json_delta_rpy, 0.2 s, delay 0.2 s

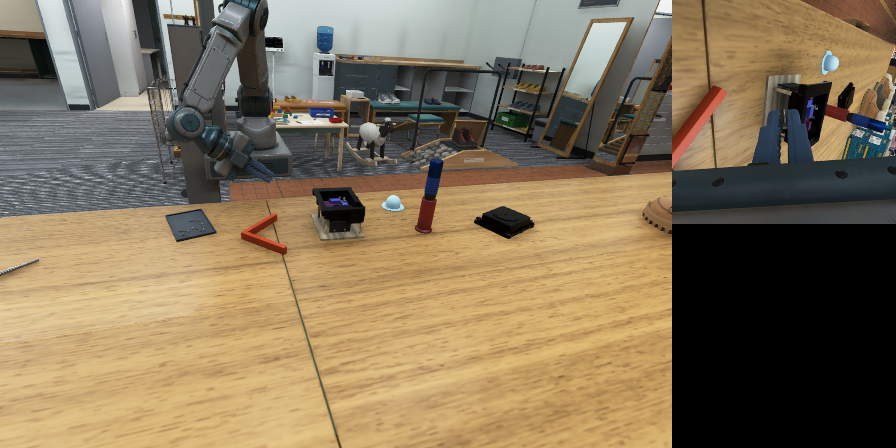R 36 -469 132, 80 5 -60, 58 17 79, 6. Base. Camera -70 -1334 458, 29 83 -47, 95 -30 6

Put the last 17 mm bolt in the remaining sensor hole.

{"arm": {"position": {"x": 17.9, "y": -7.1, "z": -0.7}, "rotation": {"roll": -7.8, "pitch": 0.4, "yaw": 10.6}, "grip": 0.03}}
